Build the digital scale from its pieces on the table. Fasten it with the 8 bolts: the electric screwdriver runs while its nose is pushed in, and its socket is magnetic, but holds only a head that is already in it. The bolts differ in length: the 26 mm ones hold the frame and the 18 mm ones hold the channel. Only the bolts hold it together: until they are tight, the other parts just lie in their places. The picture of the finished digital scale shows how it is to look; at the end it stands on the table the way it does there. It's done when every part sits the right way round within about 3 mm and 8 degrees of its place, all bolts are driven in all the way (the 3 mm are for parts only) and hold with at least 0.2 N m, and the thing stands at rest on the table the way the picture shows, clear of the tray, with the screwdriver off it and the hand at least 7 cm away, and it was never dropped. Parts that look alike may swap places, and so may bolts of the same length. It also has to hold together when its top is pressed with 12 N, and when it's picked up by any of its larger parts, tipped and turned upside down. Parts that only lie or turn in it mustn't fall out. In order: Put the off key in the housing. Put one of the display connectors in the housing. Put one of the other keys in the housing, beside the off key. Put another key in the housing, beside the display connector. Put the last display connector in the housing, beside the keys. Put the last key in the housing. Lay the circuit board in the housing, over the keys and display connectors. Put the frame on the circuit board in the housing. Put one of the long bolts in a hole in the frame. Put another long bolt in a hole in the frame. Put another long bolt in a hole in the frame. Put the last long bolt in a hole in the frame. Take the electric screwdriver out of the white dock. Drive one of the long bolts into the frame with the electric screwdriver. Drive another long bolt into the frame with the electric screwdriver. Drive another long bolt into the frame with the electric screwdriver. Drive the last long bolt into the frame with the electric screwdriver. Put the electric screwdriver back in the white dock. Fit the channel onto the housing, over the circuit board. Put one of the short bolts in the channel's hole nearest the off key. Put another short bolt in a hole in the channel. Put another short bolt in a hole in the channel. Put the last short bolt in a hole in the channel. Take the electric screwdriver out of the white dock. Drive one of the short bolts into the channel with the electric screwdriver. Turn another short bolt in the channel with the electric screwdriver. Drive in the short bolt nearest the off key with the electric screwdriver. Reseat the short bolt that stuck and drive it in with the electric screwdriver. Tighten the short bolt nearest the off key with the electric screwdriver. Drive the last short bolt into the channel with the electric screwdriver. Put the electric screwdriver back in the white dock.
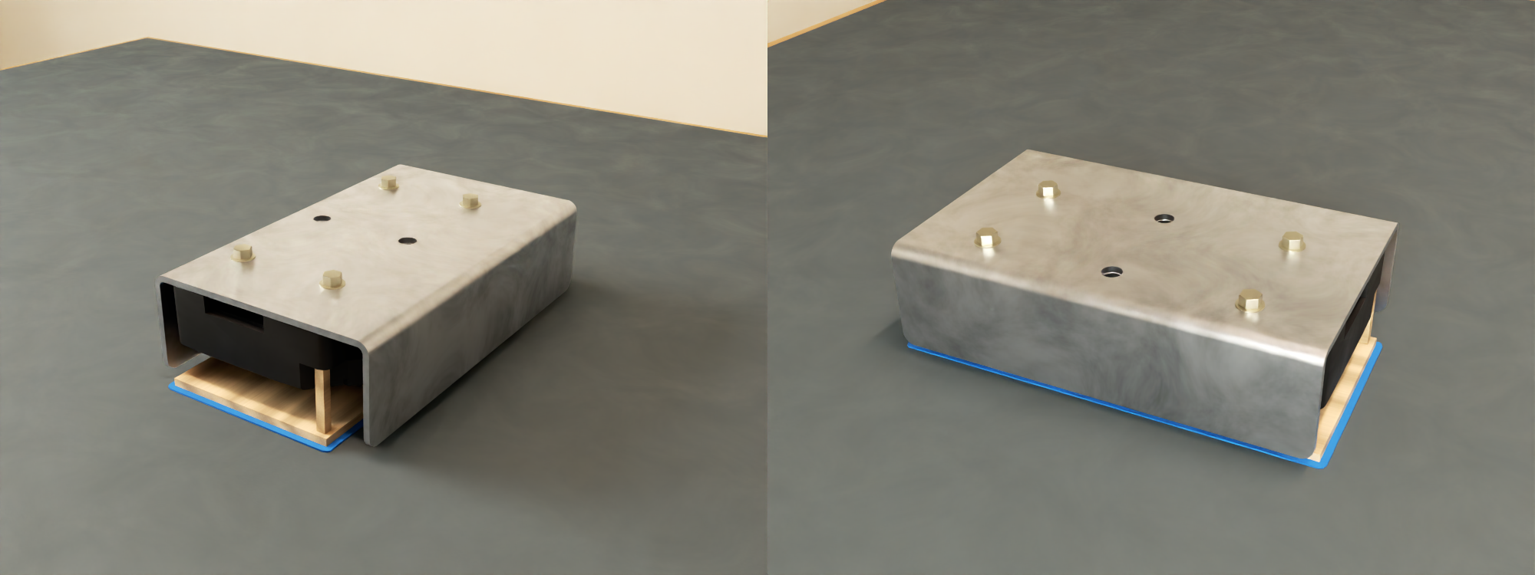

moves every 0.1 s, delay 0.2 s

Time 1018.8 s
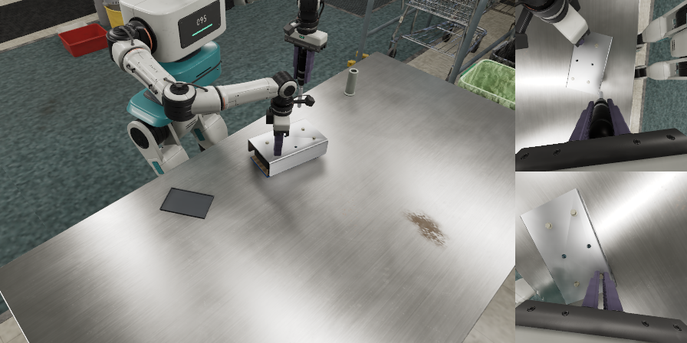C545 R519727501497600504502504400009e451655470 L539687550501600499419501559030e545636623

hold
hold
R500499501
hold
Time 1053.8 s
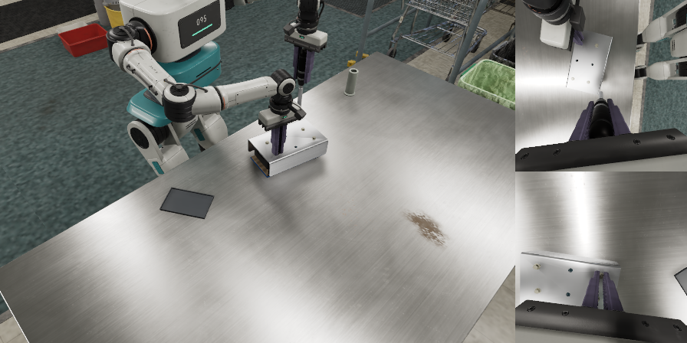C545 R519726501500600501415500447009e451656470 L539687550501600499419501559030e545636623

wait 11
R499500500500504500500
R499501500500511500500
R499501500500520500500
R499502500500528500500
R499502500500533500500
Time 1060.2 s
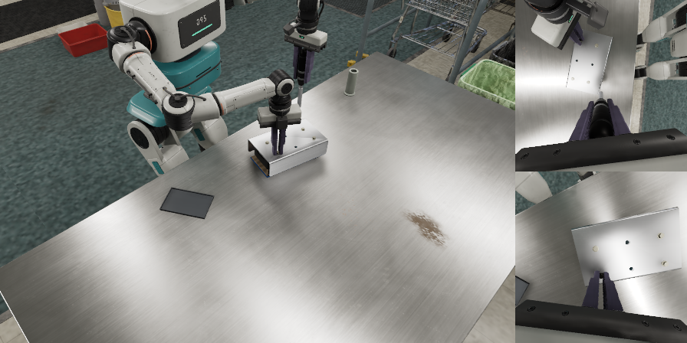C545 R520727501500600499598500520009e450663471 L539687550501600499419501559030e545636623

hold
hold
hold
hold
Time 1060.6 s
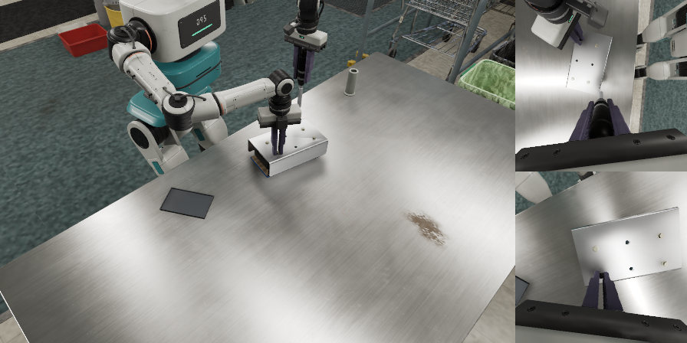C545 R520727501500600499598500520009e450663471 L539687550501600499419501559030e545636623

hold
hold
hold
hold
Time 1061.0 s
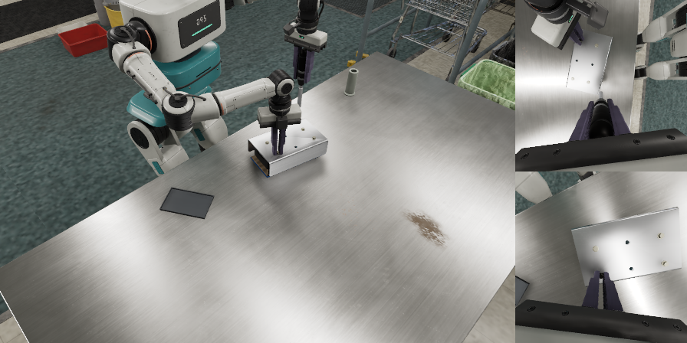C545 R520727501500600499598500520009e450663471 L539687550501600499419501559030e545636623

hold
hold
hold
hold
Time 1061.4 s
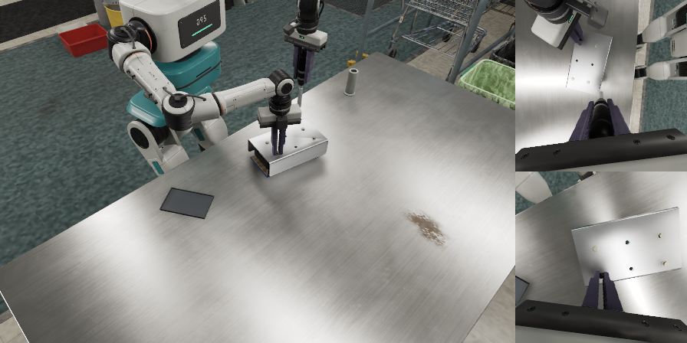C545 R520727501500600499598500520009e450663471 L539687550501600499419501559030e545636623

R500502500
R500501500
R500500500500500500514
R500500500500500500512
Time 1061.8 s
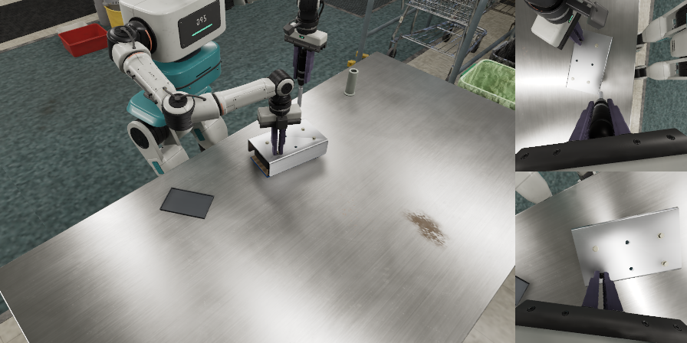C545 R520727501500600499598500520009e450663471 L539687550501600499419501559030e545636623

hold
hold
hold
hold
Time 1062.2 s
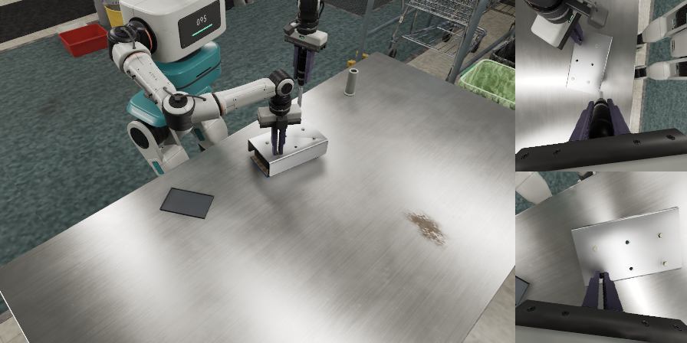C545 R520727501500600499598500520017e450663471 L539687550501600499419501559030e545636623

hold
hold
R500498500 L499500498
R500494500 L497500493
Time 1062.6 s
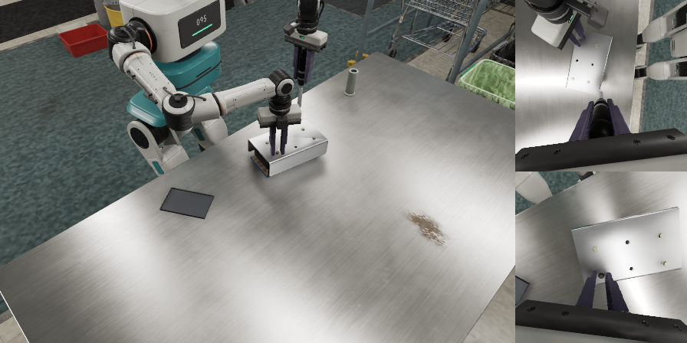C545 R520727501500600499598500520021e450663471 L539687550501600499419501559030e545636623

R500488500 L493500485
R499481499500499500500 L489500476
R495476494500497500500 L486501468
R489474486500495500500 L484501462
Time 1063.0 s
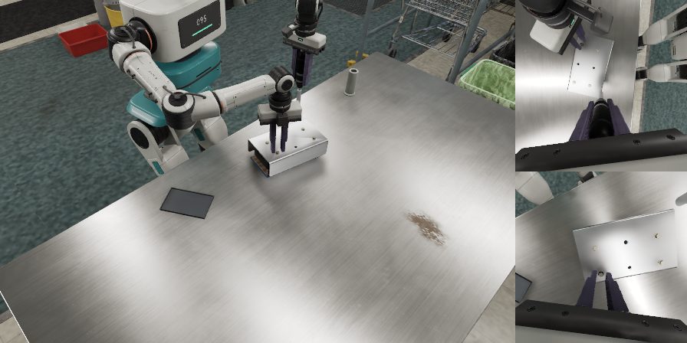C545 R519721501500600499598500521021e450661470 L536687543501600499419501559030e544635616

R482476479500492500500 L483502457
R475482471500488500500 L481502454
R470488465500486501500 L481502453
R467491462500484501500 L481500454e475495458
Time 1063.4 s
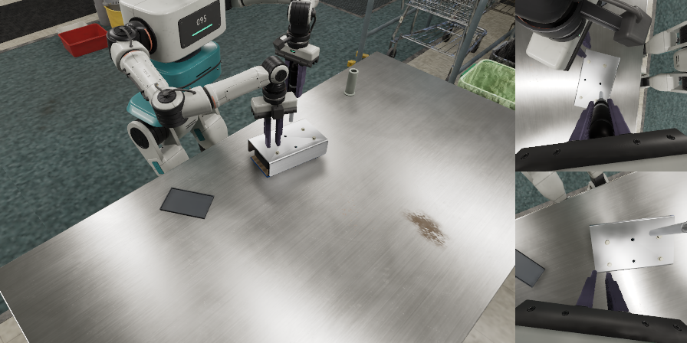C545 R512711492501600499594500533021e442656464 L529688525500600500419500559030e539635597

R468493464500484500500 L482500457
R471495468500487500500 L484500463
R477496475500490501500 L488500472
R485497483500493501500 L493500482
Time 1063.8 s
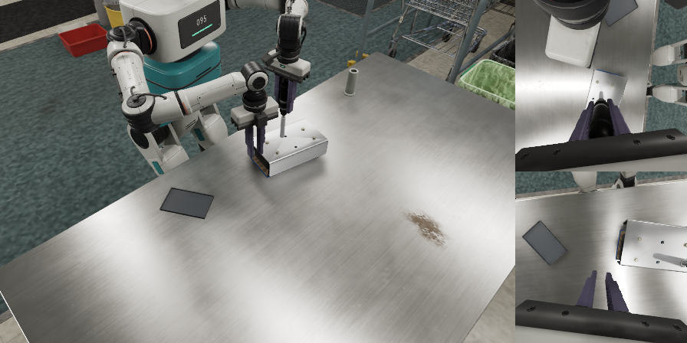C545 R498708476501600499584499554021e426654456 L521689506500600500419500559030e527634580

R492498490500496501500 L496500491
R497500495500498500500 L498499497
hold
R500500500 L500499500
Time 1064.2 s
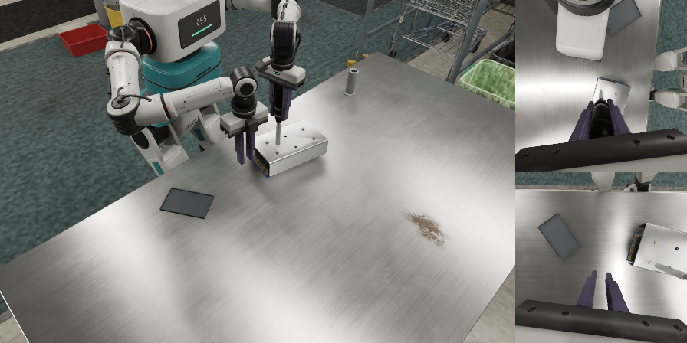C545 R494707471501600500580500560021e421654454 L519689501501600499419501559030e522634575

hold
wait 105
L500503500
L501511500
L501516501
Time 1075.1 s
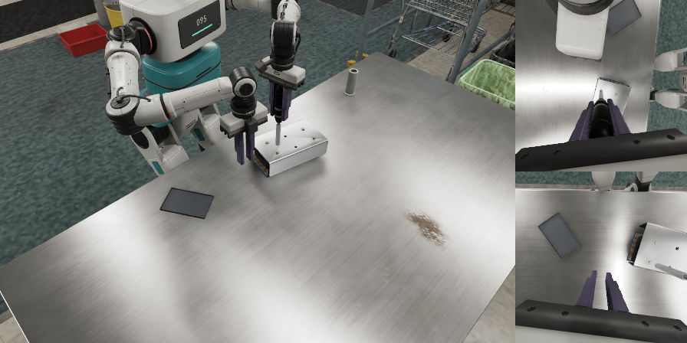C545 R494707471501600499580500560021e421654454 L519690501501600499419501559030e523635575

L501516501
L500513500
L500508500
L499506500
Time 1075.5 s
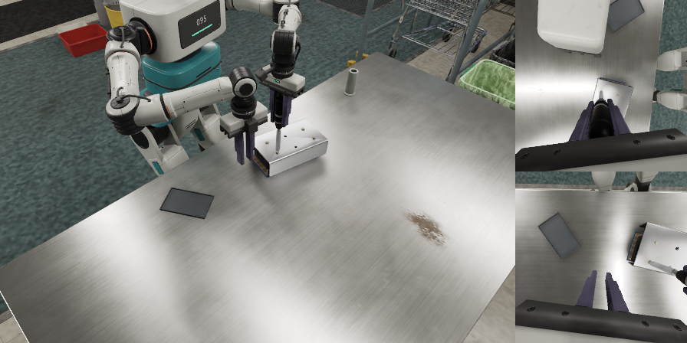C545 R494707471501600499580500560021e421654454 L519697501501600499419501559030e524639576

L500505500
L500506500
L500507500
L500505500
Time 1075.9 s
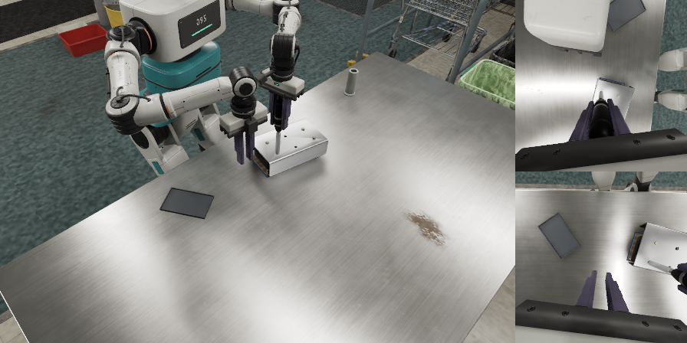C545 R494707471501600499580500560021e421654454 L519699501501600499419501559030e524640576

L500503500
L500504500
L500505500
L500505500
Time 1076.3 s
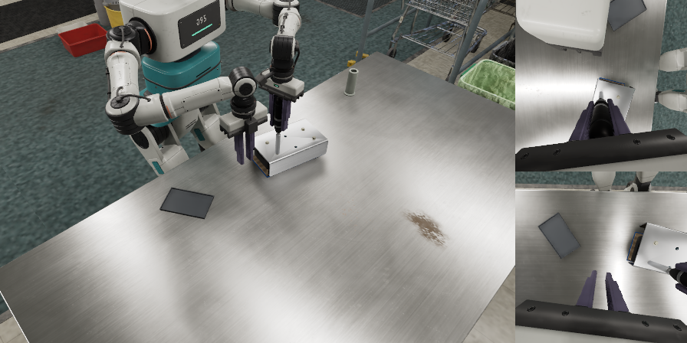C545 R494707471501600499580500560021e421654454 L519699501501600499419501559030e524640576

R500500500 L500505500
L500505500
L500505500
L500505500
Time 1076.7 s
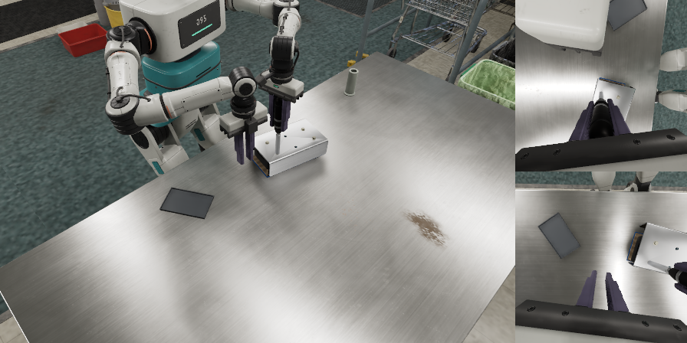C545 R494707471501600499580500560021e421654454 L519700501501600499419502559030e524640576

L500505500
L500505500
L500506500
hold
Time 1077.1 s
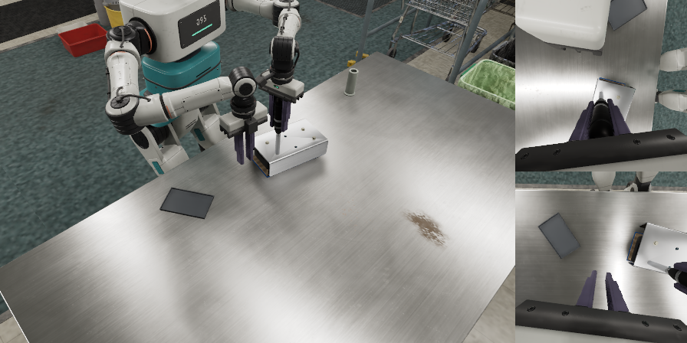C545 R494707471501600499580500560021e421654454 L519700501501600499419501559030e524641576

hold
L500506500
hold
L500506500
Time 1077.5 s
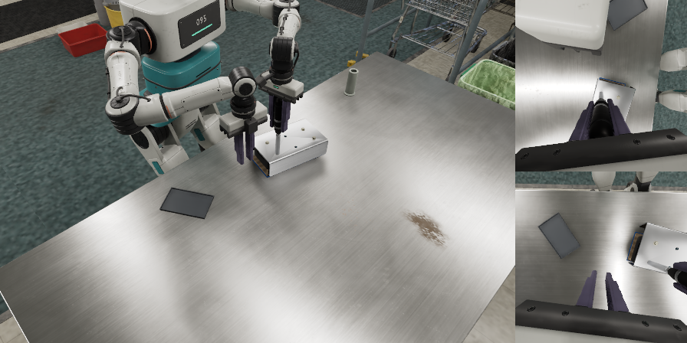C545 R494707471501600499580500560021e421654454 L519701501501600499419501559030e524641576

hold
L500506500
L500506500
hold
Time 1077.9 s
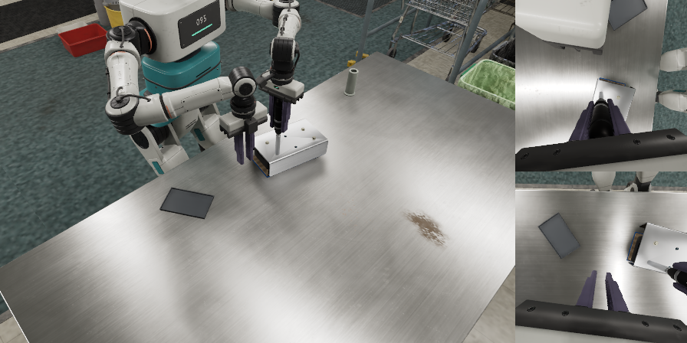C545 R494707471501600499580500560021e421654454 L519701501501600499419501559030e524641576

hold
hold
hold
hold
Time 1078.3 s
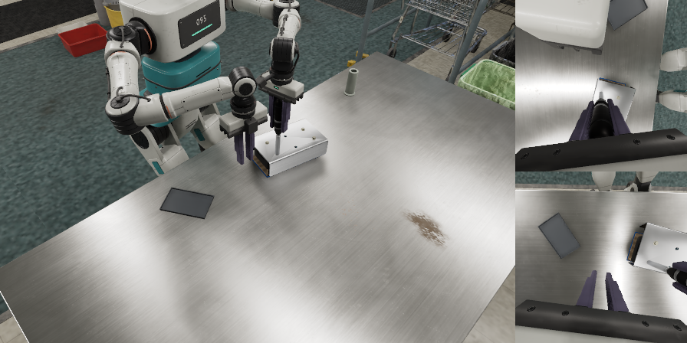C545 R494707471501600499580500560021e421654454 L519701501501600499419501559030e524641576

hold
hold
hold
hold
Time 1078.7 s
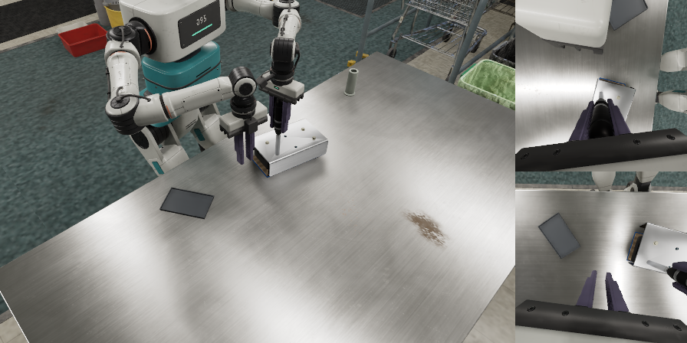C545 R494707471501600499580500560021e421654454 L519701501501600499419501559030e524641576

hold
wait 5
Le485566488
Re501500500
hold
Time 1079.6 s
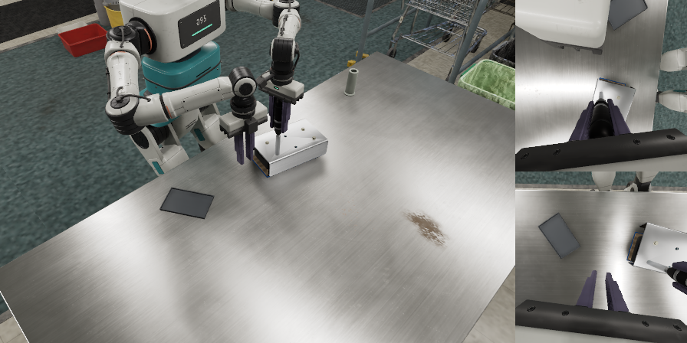C545 R494707471501600499580500560021e421655454 L519701501501600499420502560030e523647574

hold
hold
L500505500
hold
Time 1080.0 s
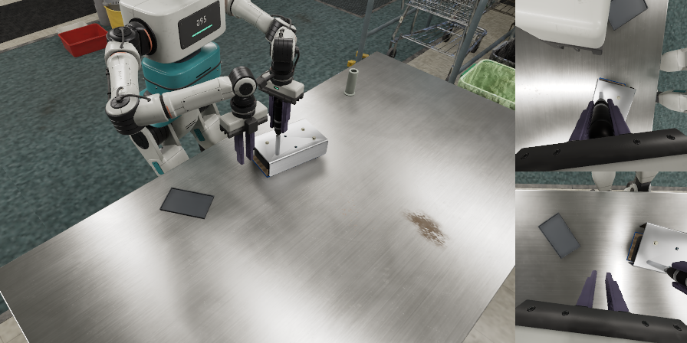C545 R494707471501600499580500560021e421654454 L519701501500600499419501558030e521656573

hold
hold
hold
hold
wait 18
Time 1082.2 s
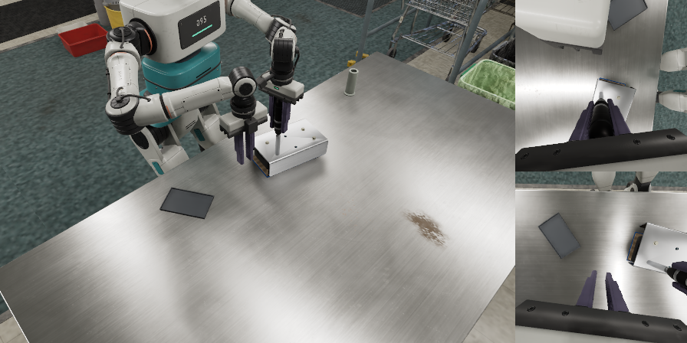C545 R494707471501600499580500560021e421654454 L519701501501600499419501559030e521656573

hold
hold
hold
hold
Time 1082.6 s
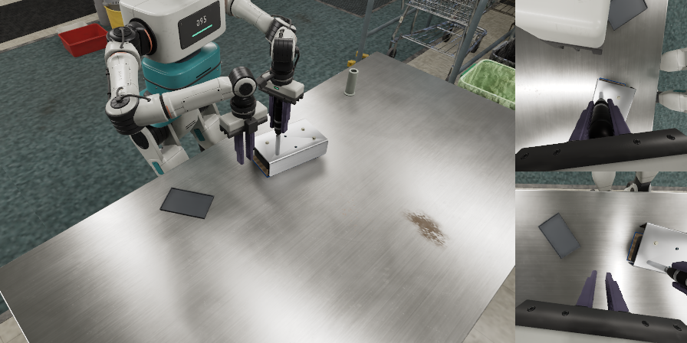C545 R494707471501600499580500560021e421654454 L519701501501600499419501559030e521656573

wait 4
L500504500
L500503500
L500500501
L500496501e503494502
L499491502
L497485505e505486504
L494480511e509482508
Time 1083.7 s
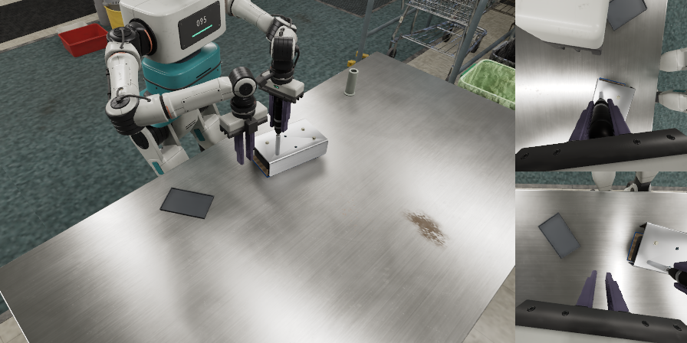C545 R494708471501600499580500560021e421654454 L519700501501600499419501559030e522655573

L491482516e514483513
L489487520e516486516
L488490522e515489517
L488492521e513490516
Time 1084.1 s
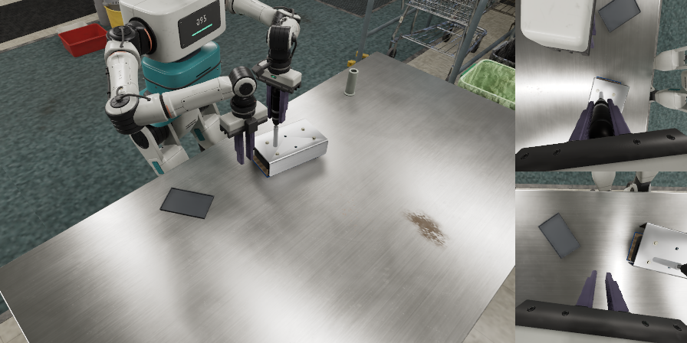C545 R494708471501600499580500560021e421654454 L516693507501600499419502559030e527648579

Re501503500 L490496516e509493512
L494498510
hold
hold
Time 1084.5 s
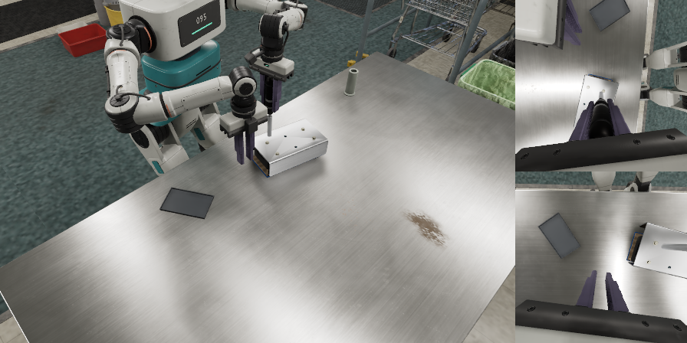C545 R494708471501600499580500560021e421654454 L512691514501600499419502559030e531645584

hold
L500500500
hold
hold
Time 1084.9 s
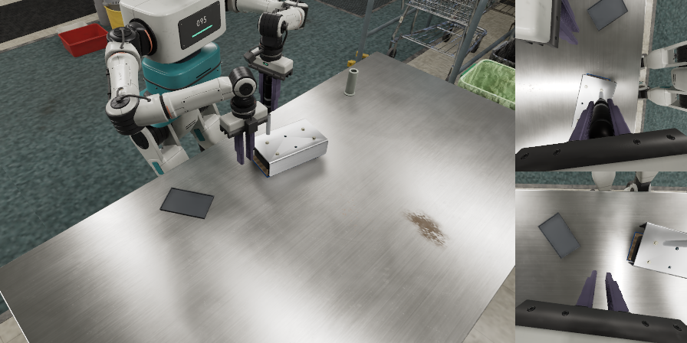C545 R494707471501600499580500560021e421654454 L511690515501600499419501559030e531645584

hold
L500499500
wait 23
L499506500
L499514500
L500517501
L500515500
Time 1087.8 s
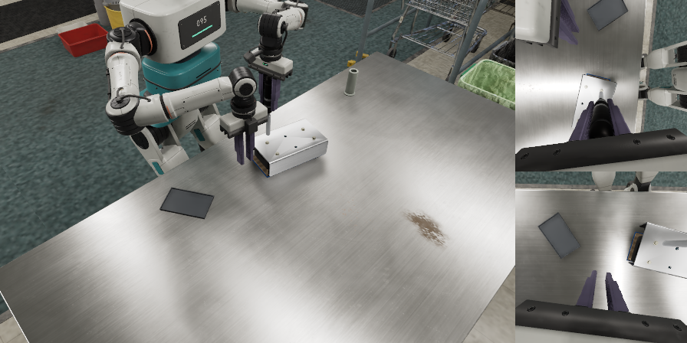C545 R494707471501600499580500560021e421654454 L511693515501600499419501559030e532647584

L499511500
L499508500
L500505500
L500506500
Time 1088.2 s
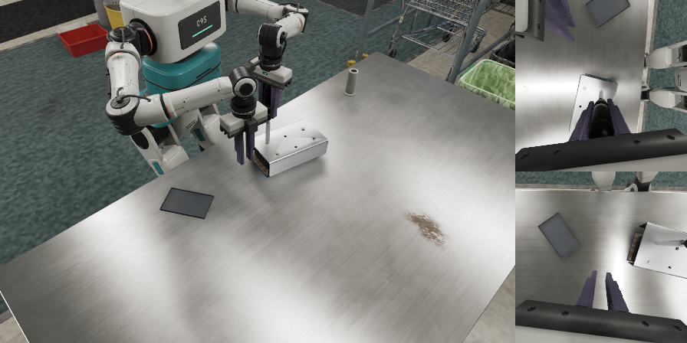C545 R494707471501600499580500560021e421654454 L511699515501600499419501559030e532650585

L500507500
L500507500
hold
L500503500
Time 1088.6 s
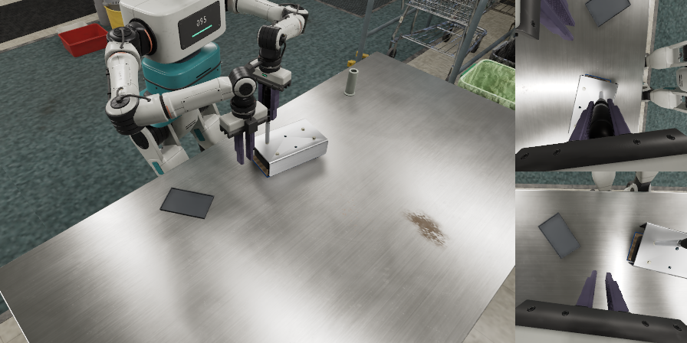C545 R494707471501600499580500560021e421654454 L511700515501600499419501559030e532651585

L500504500
L500506500
hold
L501505500
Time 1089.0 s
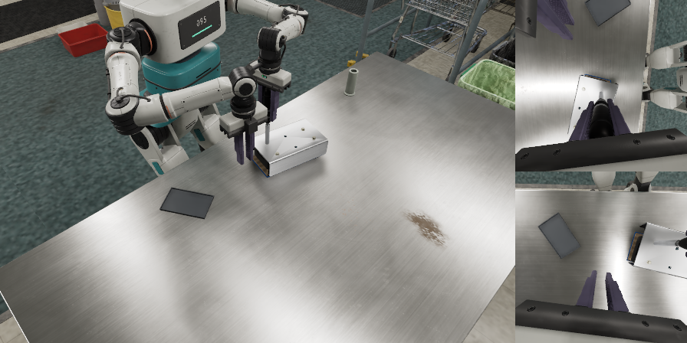C545 R494707471501600499580500560021e421654454 L511701515501600499419501559030e532651585

L500505500
hold
hold
hold
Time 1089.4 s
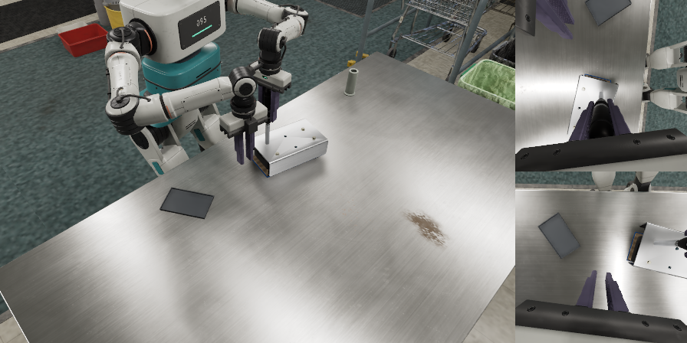C545 R494707471501600499580500560021e421654454 L511701515501600499419501559031e532651585

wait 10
Le491533495
hold
hold
hold
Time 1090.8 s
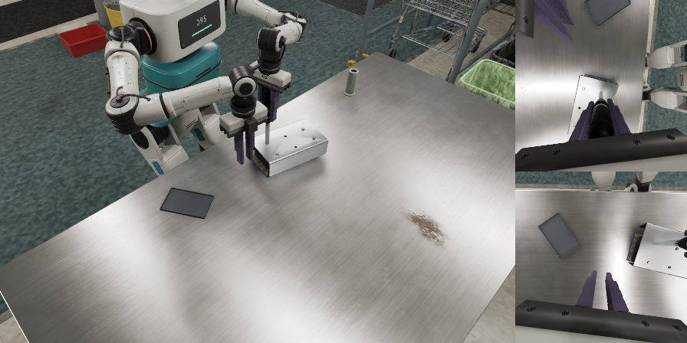C545 R494707471501600499580500560021e421653454 L511701515501600499420502559030e530659583

hold
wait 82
R497502498 L500503500
R492504496 L500502500e502497502
R486505495500500501500 L500498500
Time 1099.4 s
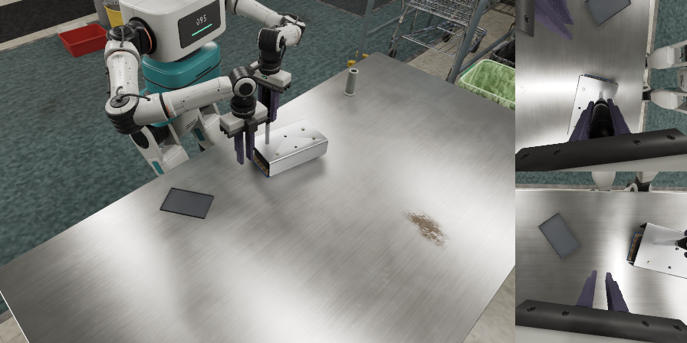C545 R494707471501600499580500560021e420653454 L511701515501600499419501559030e530659583

R483506494 L501493500e503489502
R483506493 L504488501e505483503
R484505494 L510480501e506477504
R489502497e489499499 L519480502e507473508
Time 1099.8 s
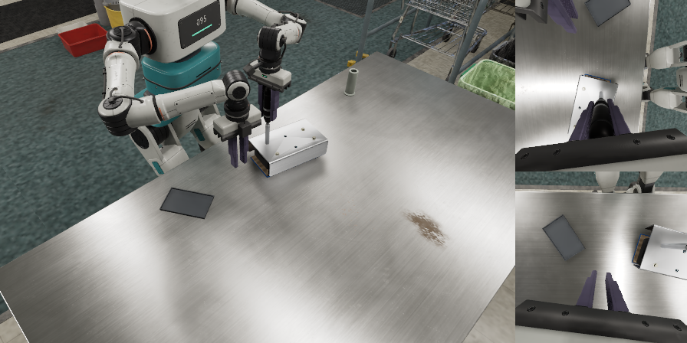C545 R487710468500600499580500560021e413655453 L511700515500600499420501559030e531654584

L526483503e508472512
Re500496500 L535488505e509474515
L543494505
L547495504
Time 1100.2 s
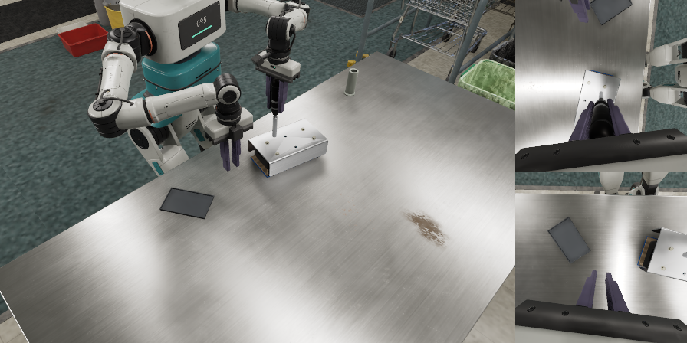C545 R484710467500600499580500560021e410654452 L520692516501600499419501559030e535642588

L547494505e505493508
Re500500500 L543496506
L536498505e502496504
Re501504500 L526499504
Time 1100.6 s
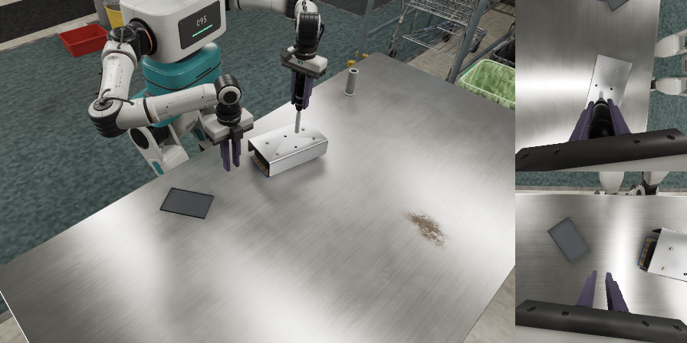C545 R484710467500600499580500560021e410654452 L541690519500600499419500559030e536640592

L517497503e500495502
R499501500 L509499502
hold
hold
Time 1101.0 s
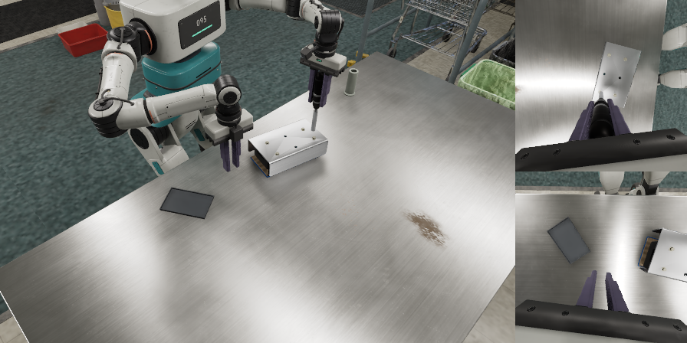C545 R484711467500600499580501560021e410654452 L551689521500600499419501559030e536639592

hold
hold
hold
hold
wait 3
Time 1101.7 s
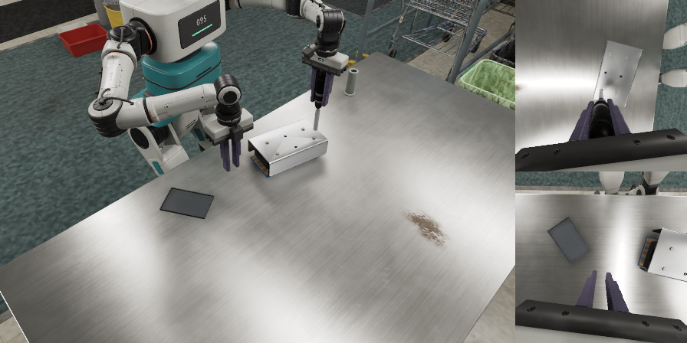C545 R484711467500600499580500560021e410654452 L551689521501600499419501559030e536639592

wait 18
L500503500
L500511500
L501516500
L501516500
L500513500
L499509500
